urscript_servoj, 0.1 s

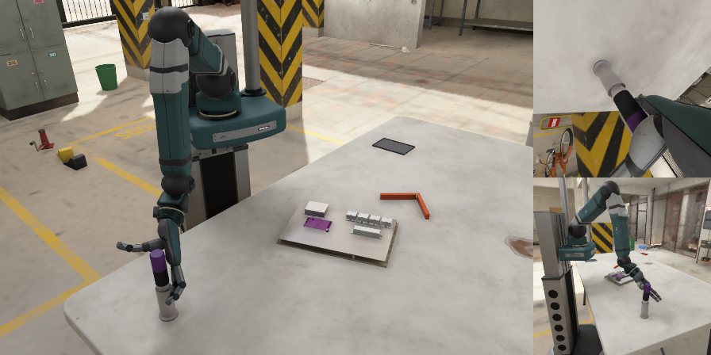R joints 37 49 123 -46 -117, 482 -367 153, 32 -92 -25, 65 40 -64, 96, tips 15 -37 107, 21 130 107, 4 130 108. Torso joints 716. Base. Camera 1314 -433 815, -80 37 -48, 44 90 -4
servoj([0.6496, 0.8504, 2.1490, -0.8051, -2.0377])
rq_move(0)
set_thumb([0.015, -0.037, 0.107])
set_index([0.021, 0.130, 0.107])
set_middle([0.004, 0.130, 0.108])
set_torso([0.716])
set_base([0.000, 0.000, 0.0000])

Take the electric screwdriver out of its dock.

servoj([0.6560, 0.8565, 2.1333, -0.7949, -2.0371])
set_thumb([0.015, -0.037, 0.106])
set_index([0.021, 0.129, 0.107])
set_middle([0.005, 0.130, 0.107])
set_base([0.000, 0.000, -0.0005])
